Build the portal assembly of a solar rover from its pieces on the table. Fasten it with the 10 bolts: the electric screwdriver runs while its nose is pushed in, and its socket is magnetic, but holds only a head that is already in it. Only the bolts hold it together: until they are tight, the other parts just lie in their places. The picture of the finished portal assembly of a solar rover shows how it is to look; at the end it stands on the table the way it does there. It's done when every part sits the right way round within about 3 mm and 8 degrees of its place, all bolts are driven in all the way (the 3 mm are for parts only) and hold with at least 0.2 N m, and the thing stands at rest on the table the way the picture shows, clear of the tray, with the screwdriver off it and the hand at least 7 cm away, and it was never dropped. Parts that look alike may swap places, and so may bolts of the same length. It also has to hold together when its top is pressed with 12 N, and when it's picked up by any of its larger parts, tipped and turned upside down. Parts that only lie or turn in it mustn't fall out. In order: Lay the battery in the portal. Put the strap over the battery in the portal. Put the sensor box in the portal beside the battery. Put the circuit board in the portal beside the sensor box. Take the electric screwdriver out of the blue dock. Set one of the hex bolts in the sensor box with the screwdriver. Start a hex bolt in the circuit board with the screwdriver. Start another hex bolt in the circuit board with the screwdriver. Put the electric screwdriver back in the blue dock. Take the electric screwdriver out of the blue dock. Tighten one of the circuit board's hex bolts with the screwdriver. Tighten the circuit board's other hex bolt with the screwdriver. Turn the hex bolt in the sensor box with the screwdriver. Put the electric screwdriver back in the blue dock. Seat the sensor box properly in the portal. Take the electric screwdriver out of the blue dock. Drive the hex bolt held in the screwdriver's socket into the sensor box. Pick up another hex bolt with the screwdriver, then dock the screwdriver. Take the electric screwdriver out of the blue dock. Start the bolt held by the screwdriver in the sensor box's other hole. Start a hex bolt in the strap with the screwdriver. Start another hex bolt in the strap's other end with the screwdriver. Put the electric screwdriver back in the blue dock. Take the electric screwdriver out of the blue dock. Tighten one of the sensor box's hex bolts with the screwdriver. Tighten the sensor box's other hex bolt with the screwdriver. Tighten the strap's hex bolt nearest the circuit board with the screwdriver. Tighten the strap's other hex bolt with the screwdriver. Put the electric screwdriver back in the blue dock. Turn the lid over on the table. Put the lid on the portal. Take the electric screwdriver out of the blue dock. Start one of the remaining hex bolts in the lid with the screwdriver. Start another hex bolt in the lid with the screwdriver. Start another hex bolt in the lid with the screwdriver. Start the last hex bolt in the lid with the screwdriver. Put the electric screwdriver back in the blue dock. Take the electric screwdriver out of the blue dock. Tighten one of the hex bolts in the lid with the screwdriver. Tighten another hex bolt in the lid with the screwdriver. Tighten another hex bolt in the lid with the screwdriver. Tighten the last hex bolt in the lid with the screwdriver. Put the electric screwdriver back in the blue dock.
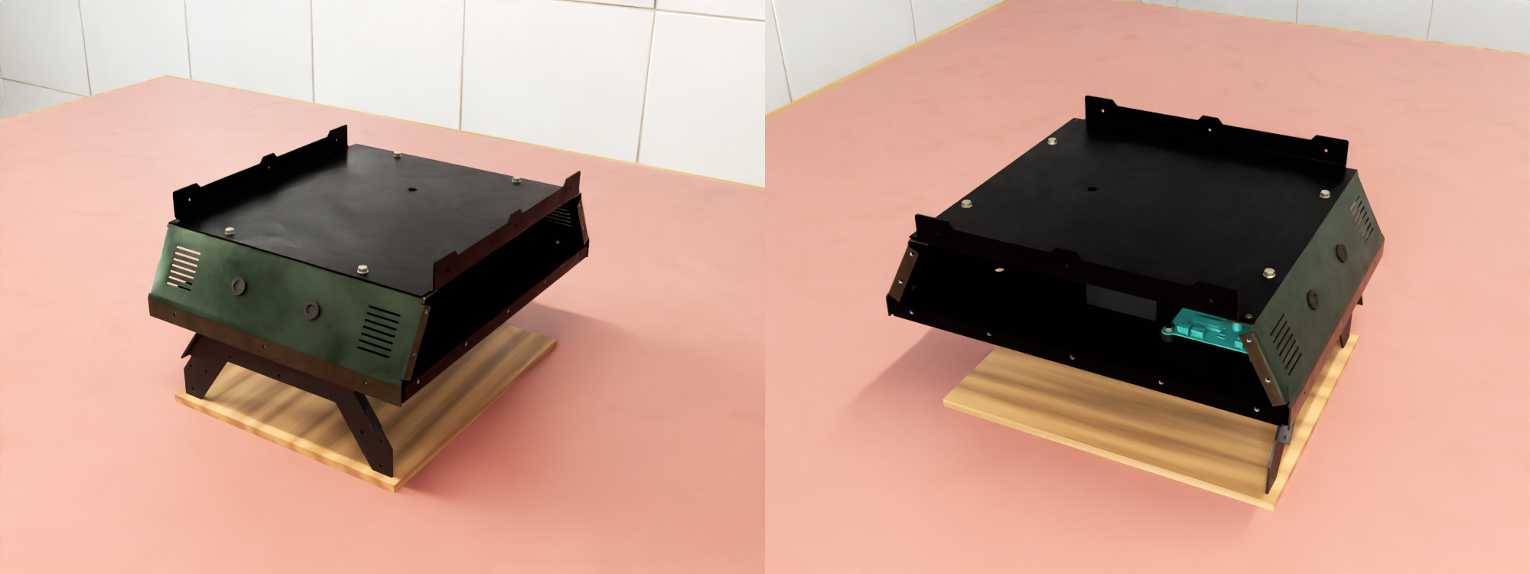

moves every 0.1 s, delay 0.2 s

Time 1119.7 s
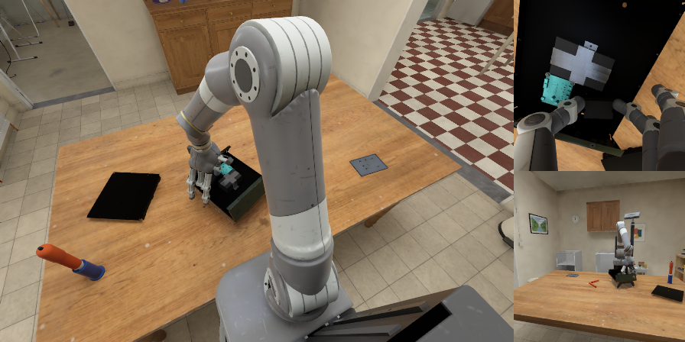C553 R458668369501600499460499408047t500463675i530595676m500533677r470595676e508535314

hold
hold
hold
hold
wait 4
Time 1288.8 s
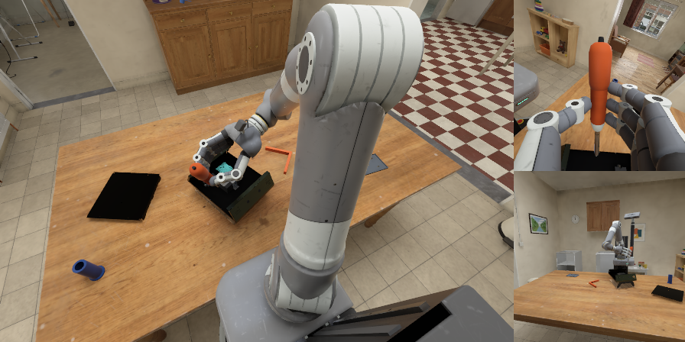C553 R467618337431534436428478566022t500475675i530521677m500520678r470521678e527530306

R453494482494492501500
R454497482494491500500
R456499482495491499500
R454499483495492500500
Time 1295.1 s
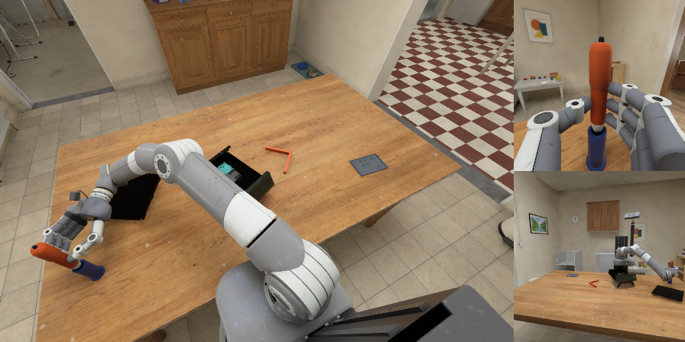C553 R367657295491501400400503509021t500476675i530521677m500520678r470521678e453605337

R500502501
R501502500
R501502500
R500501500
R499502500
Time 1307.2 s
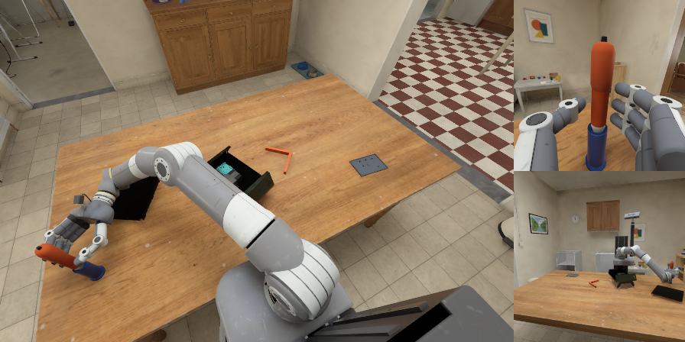C553 R367660294491499400400502509042t500465676i530533678m500530678r470530678e452607337

Rt500505500i500496500m500494500r500494500
Rt500505500i500496500m500494500r500494500
Rt500505500i500496500m500494500r500494500
Rt500499500i500496500m500499499r500499499
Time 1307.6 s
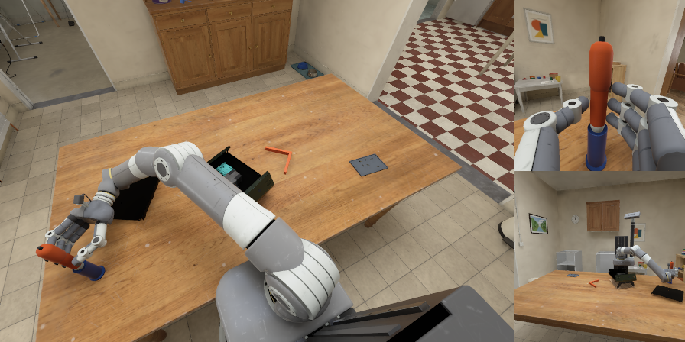C553 R367660294491499400400502509029t500471676i530528678m500523678r470523678e452607337

Rt500500499i500496500m500500499r500500499
Ri500496500
Ri500496501
Rt500500501i500499500
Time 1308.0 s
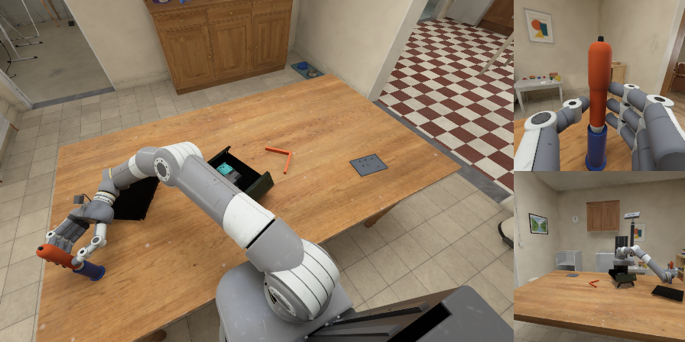C553 R367660294491499400400502509028t500471676i530523678m500522678r470523678e452607337

Rt500509498i500497499m500495499r500495499
Rt500518494i500492497m500491497r500491497
Rt500525490i500488495m500487495r500487495
Rt500523491
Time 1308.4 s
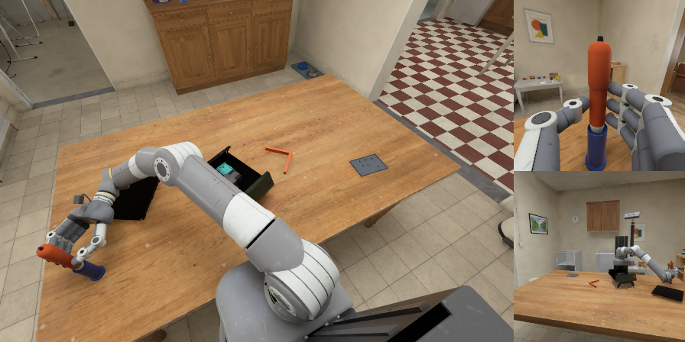C553 R367660294491499400400502509026t500472676i530522678m500521678r470522678e452607337

Rt500523491i500487496m500487496r500486496
Ri500488496r500487496
hold
hold
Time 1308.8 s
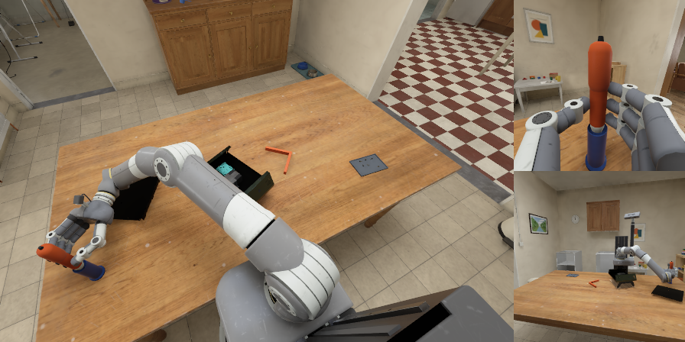C553 R367660294491499400400502509024t500474675i530521677m500521677r470521678e452607337

hold
hold
hold
hold
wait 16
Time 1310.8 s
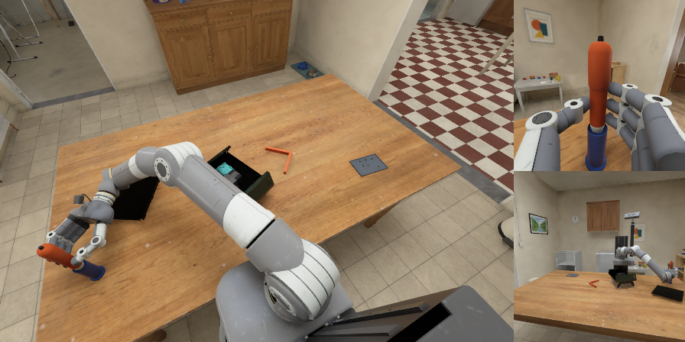C553 R367660294491499400400502509024t500474675i530521677m500521678r470521678e452607337

hold
hold
hold
hold
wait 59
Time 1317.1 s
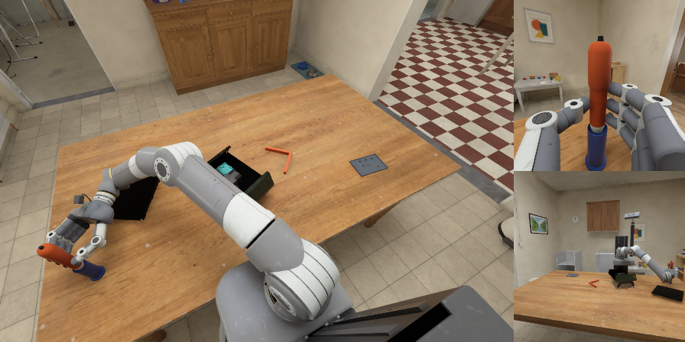C553 R367660294491499400400502509024t500474675i530521677m500521678r470521678e452607337

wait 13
R500496500
R500488499
R500477499
R501467500
R501463501
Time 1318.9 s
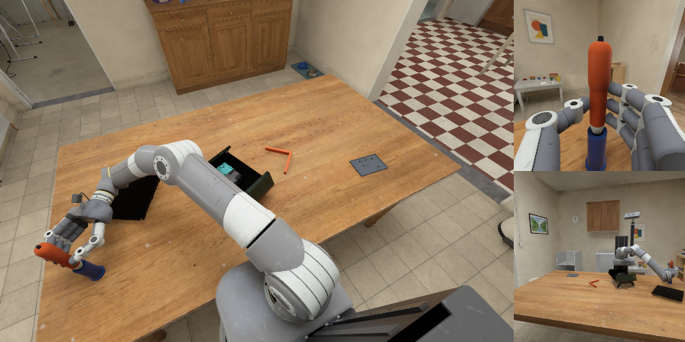C553 R367657294491499400400502509024t500474675i530521677m500521678r470521678e453606337

R501463501
R502465502
R504467504499501500500
R513473511499503500500
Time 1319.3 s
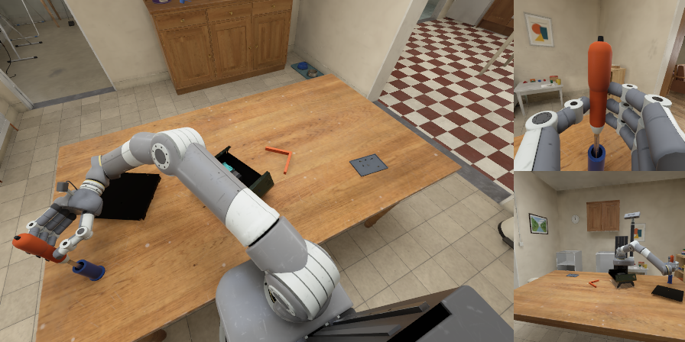C553 R368640295491499400400502509024t500474675i530521677m500521678r470521678e457592336

R526484523499506500500e525472510
R534492532499507500500
R536496535499508500500
R537497535499508500500
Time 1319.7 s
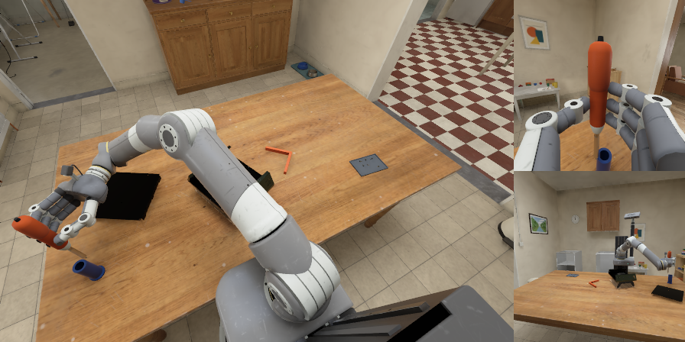C553 R375632302484498401401502516024t500474675i530521677m500521678r470521678e463583339

R540495535499508500500
R541494534499507500500
R540494533499507500500e533486509
R538496533499508501500
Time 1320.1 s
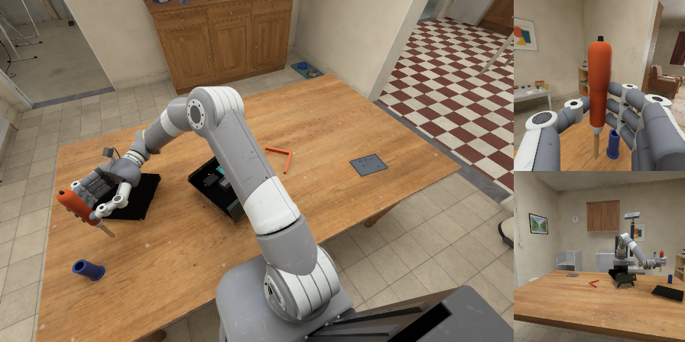C553 R392630317471497404404502529024t500474675i530521677m500521678r470521678e480573345

R539497534499508501500
R540496535499507500500
R538494534499507500500
R537494532499507501500e529494504
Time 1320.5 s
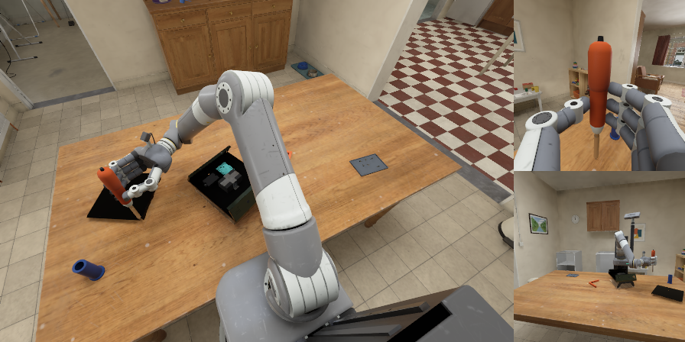C553 R409628332458496409409502541023t500474675i530521677m500520678r470521678e495567349

R539496532499508501500
R540497532499508500500
R540497533499507500500
R539497533498507501500
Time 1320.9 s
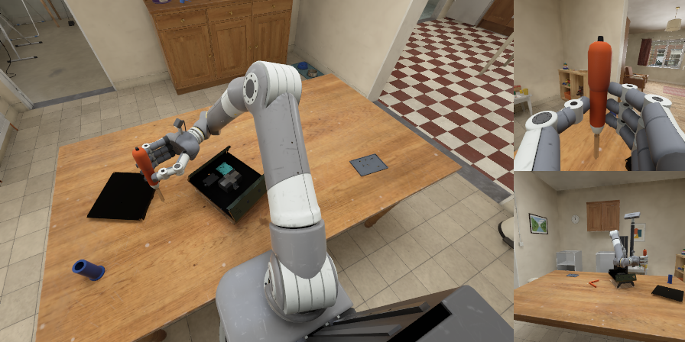C553 R426626347447494415415502553023t500474675i530521677m500520678r470521678e510564350

R538497533499508501500
R537495534499508501500e526502502
R535493534499508501500
R534494533499508500500
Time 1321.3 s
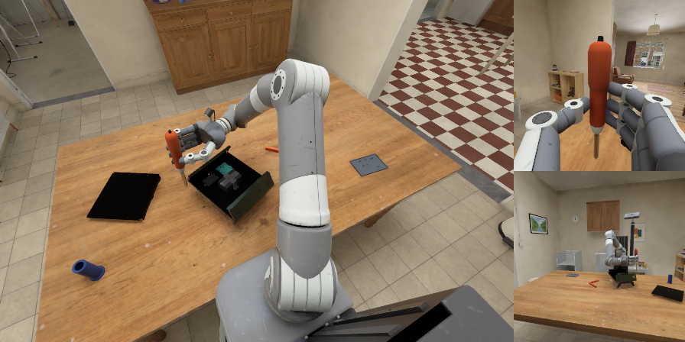C553 R444625362437493423423502563023t500474675i530521677m500520678r470521678e524564352

R534495531499508500500
R532499526499507501500
R526505522499506501500
R518512516499504500500
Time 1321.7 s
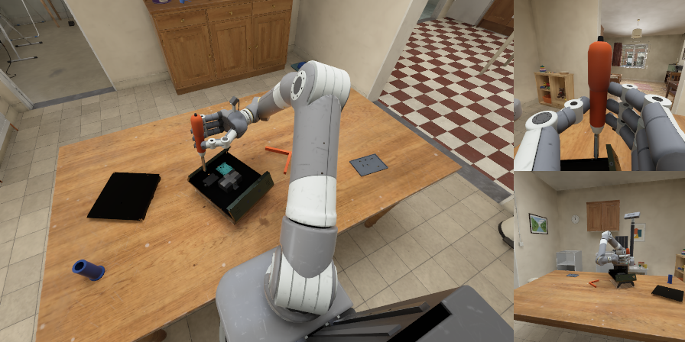C553 R459623377427492432431503573023t500474675i530521677m500520678r470521678e535566352

R510517509500502500500
R504522504
R501527501e498516510
R500525500
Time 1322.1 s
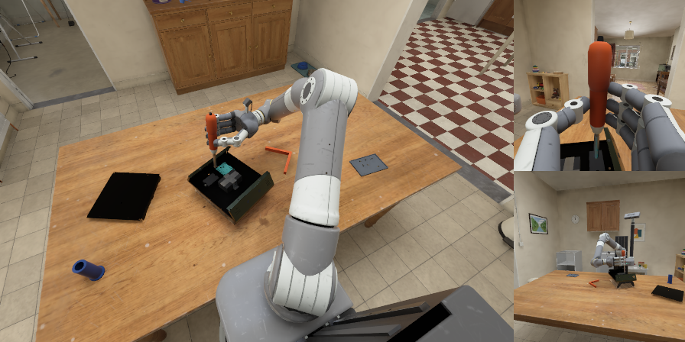C553 R466629383424491436435503576023t500474675i530521677m500520677r470521678e542571355

R500519500
R501511500
R500504500
hold
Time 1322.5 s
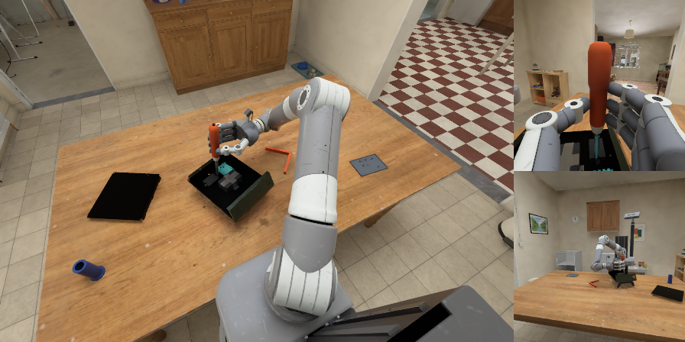C553 R466639384424491436435503576023t500474675i530521677m500520677r470521678e541578359

hold
hold
hold
hold
hold
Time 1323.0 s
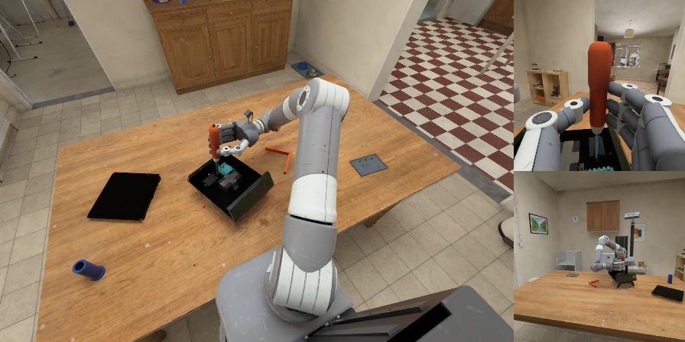C553 R466640384424491436435503576023t500474675i530521677m500520677r470521678e541578359

hold
hold
hold
hold
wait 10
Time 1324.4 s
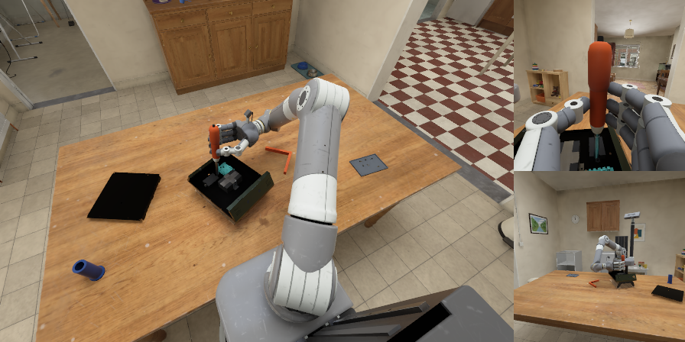C553 R466640384424491436435503576023t500474675i530521677m500520677r470521678e541578359

hold
hold
hold
hold
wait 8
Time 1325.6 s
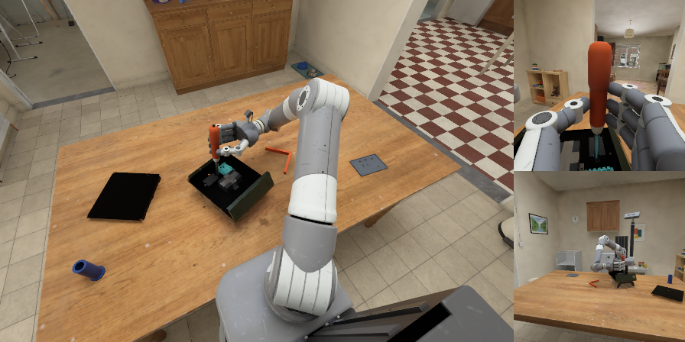C553 R466640384424491436435503576023t500474675i530521677m500520677r470521678e541578359

hold
hold
hold
hold
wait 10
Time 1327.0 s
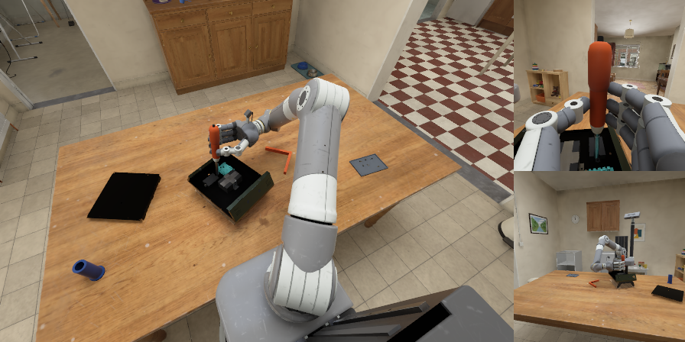C553 R466640384424491436435503576023t500474675i530521677m500520677r470521678e541578359

hold
hold
hold
hold
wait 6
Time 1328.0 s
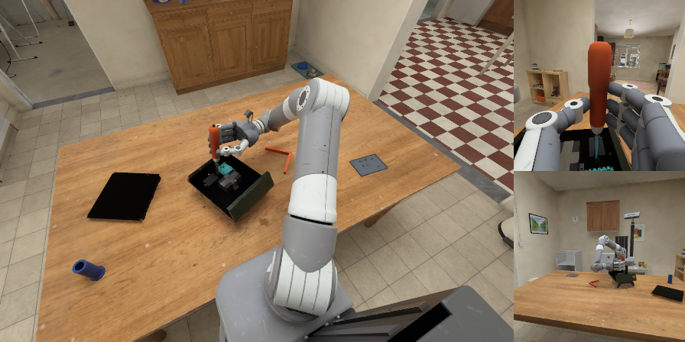C553 R466640384424491436435503576023t500474675i530521677m500520677r470521678e541578359

R499500502499500500500
R498502504
R498502503
hold
hold
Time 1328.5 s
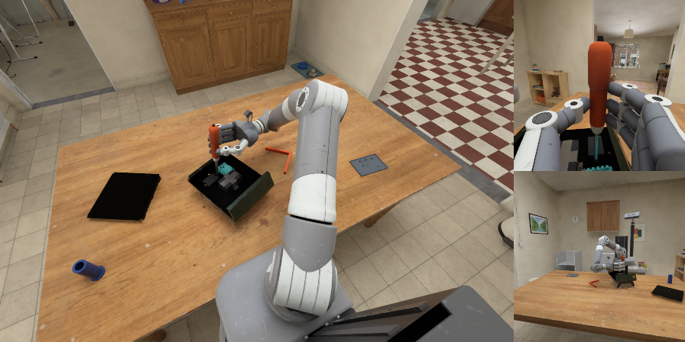C553 R466641385424490436435504576023t500474675i530521677m500520677r470521678e541580360

hold
hold
hold
hold
hold
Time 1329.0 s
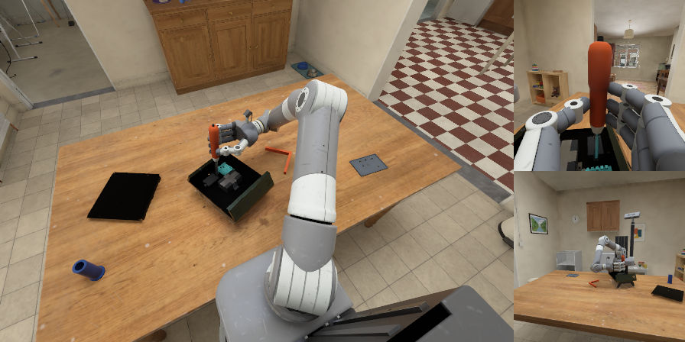C553 R466640385424490436435504576023t500474675i530520677m500520677r470521678e541580360

hold
hold
hold
hold
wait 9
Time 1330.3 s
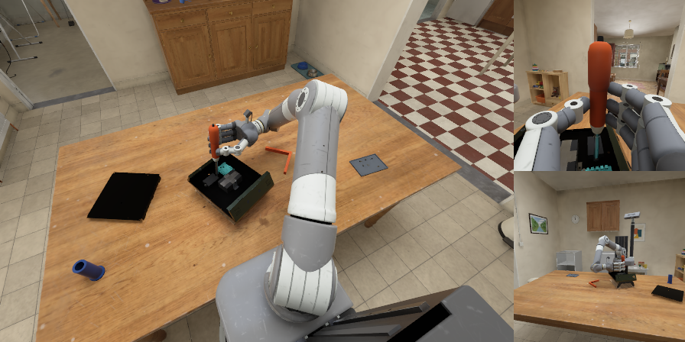C553 R466640385424490436435503576023t500474675i530520677m500520677r470521678e541580360

hold
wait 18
R499501499
R498504499
R498504499
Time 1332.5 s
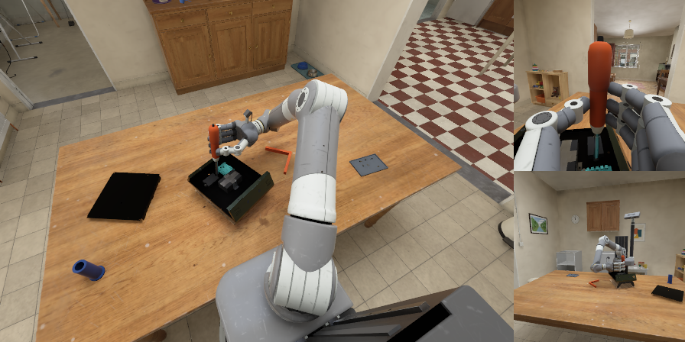C553 R466640385424490436435503576023t500474675i530520677m500520677r470521678e541580360

hold
hold
R500500500500500499500t500524490
R499500499501500498500
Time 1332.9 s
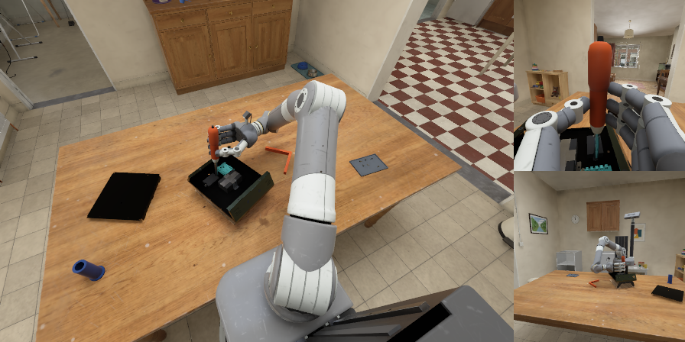C553 R465642385424490436435503576023t500474675i530520677m500520677r470521678e540581360

R498499497502500497500
R497498496503500497500
R497499496503500497500r500486495
R498499497502500498500
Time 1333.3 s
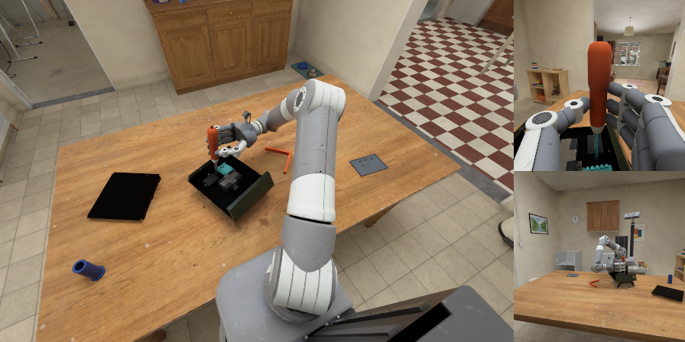C553 R464642384424493436435504576023t500474675i530520677m500520677r470521678e539579360

hold
Ri500489497
hold
hold
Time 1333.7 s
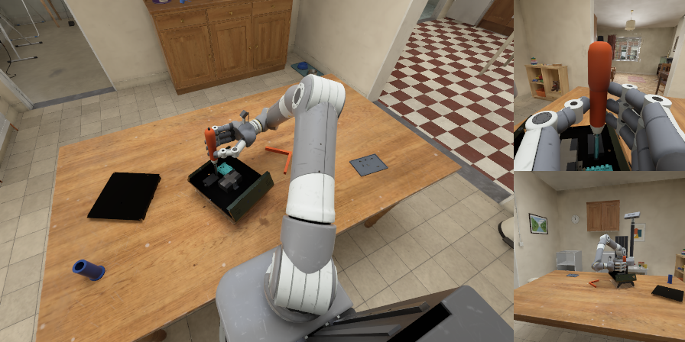C553 R464642383424498435435504576023t500474675i530520677m500520677r470521678e538576358

hold
R499501501
hold
hold
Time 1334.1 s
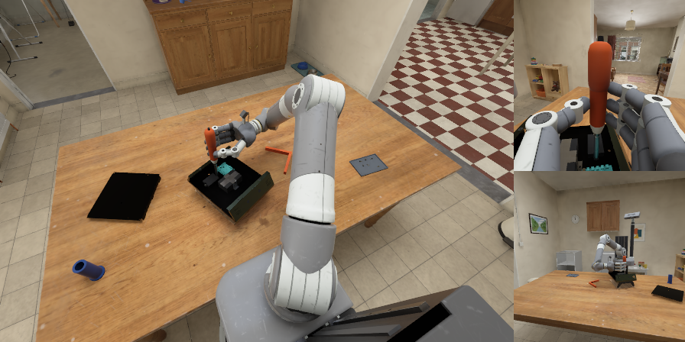C553 R463642383424497435435504576023t500474675i530521677m500520678r470521678e538576358

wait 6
R501501500
R502500502500500501500
R504498504498500502500
R505497505497500502500
R505496504498500502500
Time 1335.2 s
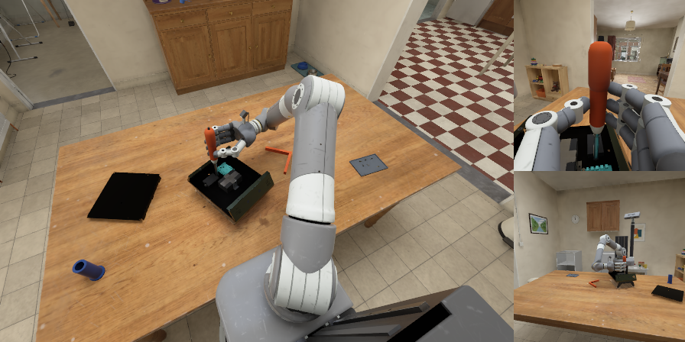C553 R464642384424497435435503576023t500474675i530521678m500520678r470521678e538577359

R503497502499500502500
hold
hold
Rr500487496
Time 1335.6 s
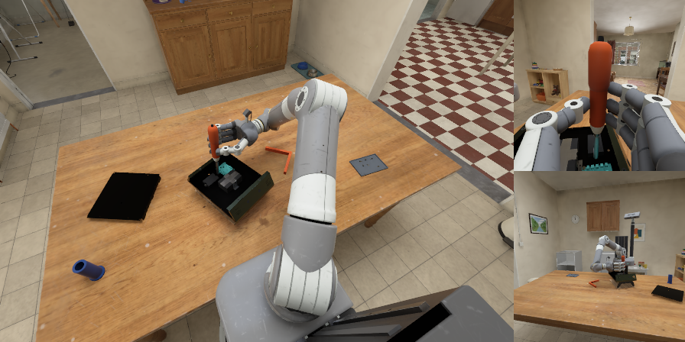C553 R466641385424492436435504576023t500474675i530521678m500520678r470521678e540579360

hold
hold
hold
hold
hold
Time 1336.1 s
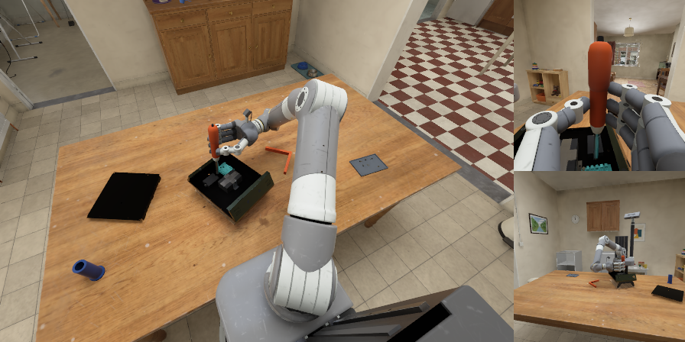C553 R466641385424492436435504576023t500474675i530521678m500520678r470521678e540579360

hold
hold
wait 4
Ri500488496
hold
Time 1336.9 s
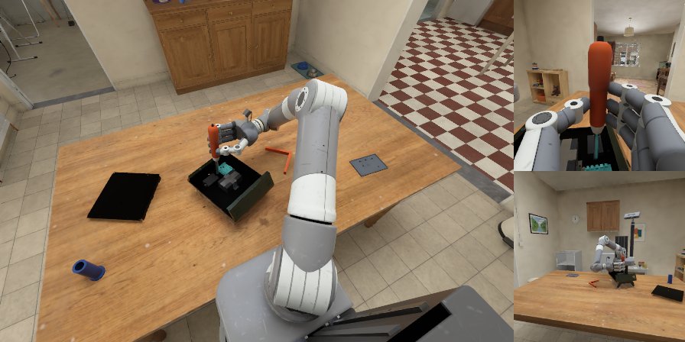C553 R466641385424492436435504576023t500474675i530521678m500520678r470521678e540579360

hold
hold
hold
hold
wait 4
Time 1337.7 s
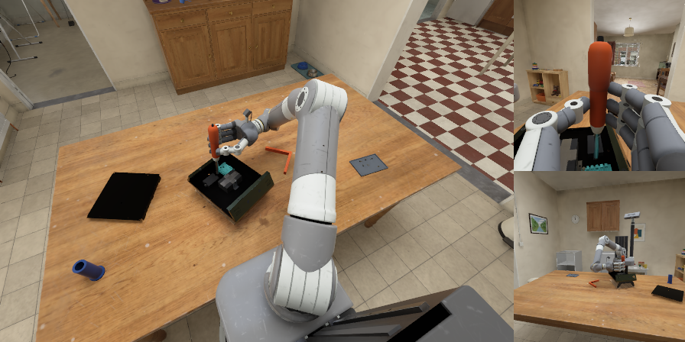C553 R466641385424492436435504576023t500474675i530521678m500520678r470521678e540579360

hold
hold
hold
hold
Rt500523491
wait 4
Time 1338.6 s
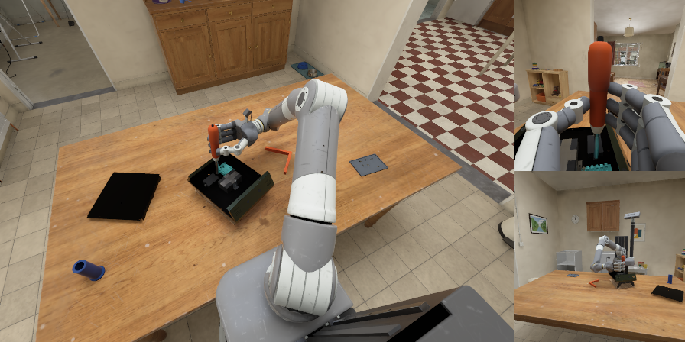C553 R466641385424492436435504576023t500474675i530520678m500520678r470521678e540579360

hold
hold
hold
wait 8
R499499499
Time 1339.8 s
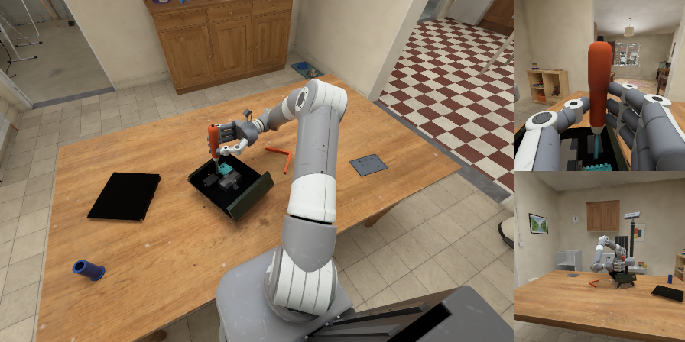C553 R466641385424492436435504576023t500474675i530520678m500520678r470521678e540579360

R498499498
R498499498
hold
hold
hold
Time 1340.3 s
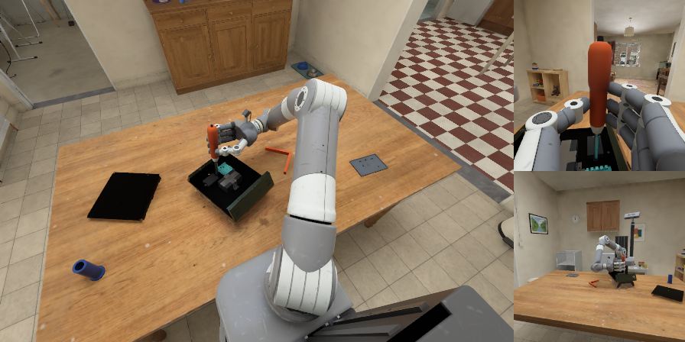C553 R465640385424492435435504576023t500474675i530520678m500520678r470521678e540579360

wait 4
R499502499
R498504498
R498503498
hold
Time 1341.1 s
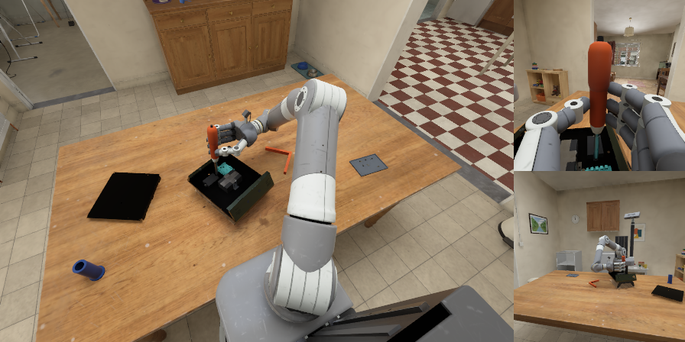C553 R465641384424492435435504576023t500474675i530520678m500520678r470521678e540579360

hold
R500500500
R499500499501500499500
R498499498503500498500
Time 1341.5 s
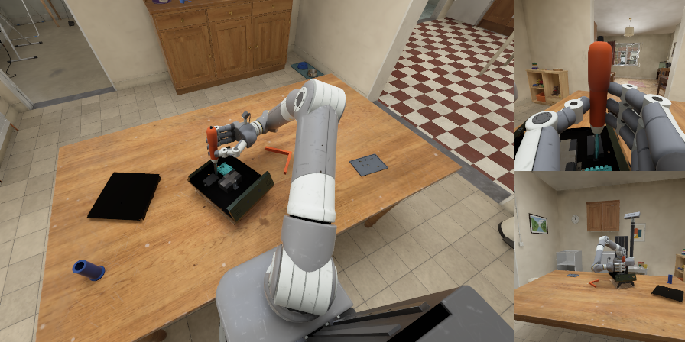C553 R464642384424492436435504576023t500474675i530520678m500520678r470521678e540580360

R498498497503500498500e492489496
R499499497502500498500
R499499499
hold
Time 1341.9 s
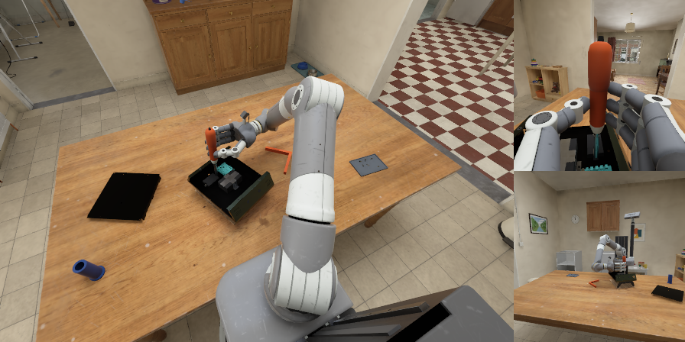C553 R464642383424496435435503576023t500474675i530520677m500520678r470521678e538577359

R500499500
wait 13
Rm500488497
hold
Rm500488496
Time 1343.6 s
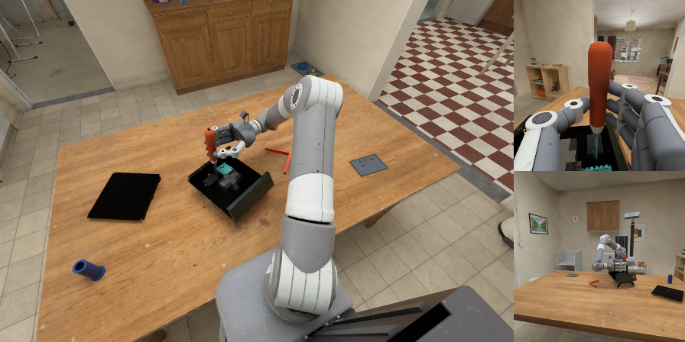C553 R463642383424497435435503576023t500474675i530520678m500520678r470521678e537576359

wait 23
R500500499
hold
hold
hold
hold
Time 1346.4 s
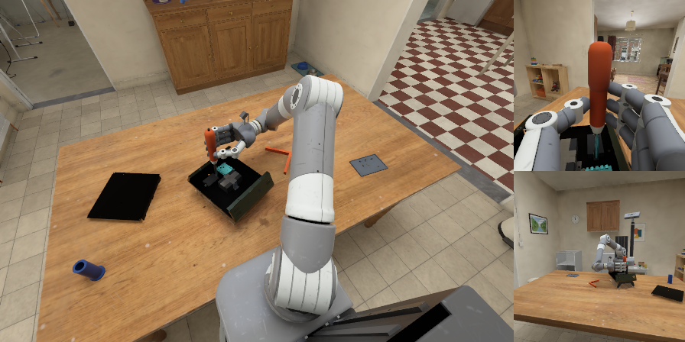C553 R463642383424497435435503576023t500474675i530520678m500520678r470521678e537576359

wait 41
R500500500
R500502500
R500503499
R500502499
R499501499
R499502500
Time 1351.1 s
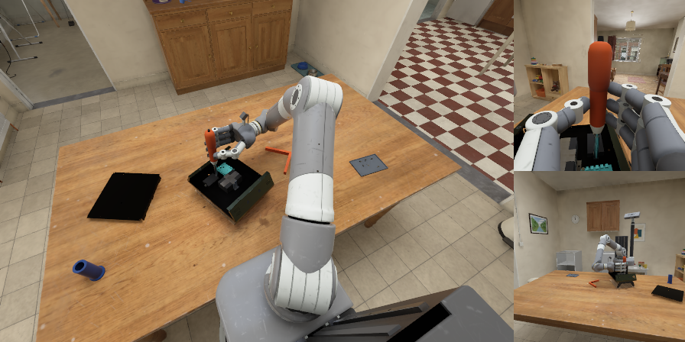C553 R463643383424497435435503576023t500474675i530520678m500520678r470521678e537577359

hold
Rr500487495
R500501499
hold
hold
